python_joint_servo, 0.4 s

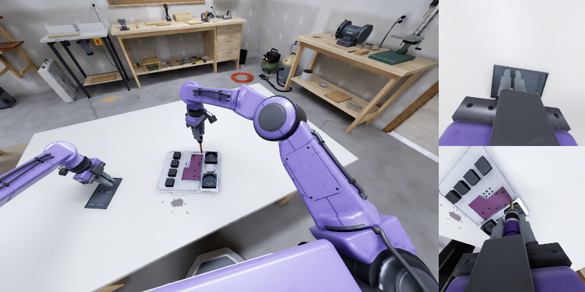R joints 113 -5 40 48 -11 -88 9, 627 -35 176, 0 0 -100, 77 -63 0, 32. L joints 93 59 67 71 -39 -88 -75, 542 398 51, -9 -26 -96, -96 29 1, 9. Torso joints 706. Base. Camera 127 -17 659, 64 -15 -75, -22 -97 0
right.servo_j([1.974, -0.084, 0.703, 0.833, -0.184, -1.542, 0.156])
right.gripper.move(0.032)
left.servo_j([1.616, 1.034, 1.169, 1.244, -0.688, -1.537, -1.316])
left.gripper.move(0.009)
torso.move(0.706)
base.move(0.000, 0.000, 0.000)

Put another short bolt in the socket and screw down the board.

right.servo_j([1.976, -0.084, 0.704, 0.833, -0.182, -1.545, 0.158])
right.gripper.move(0.000)
left.servo_j([1.597, 1.028, 1.166, 1.236, -0.698, -1.501, -1.340])
left.gripper.move(0.010)
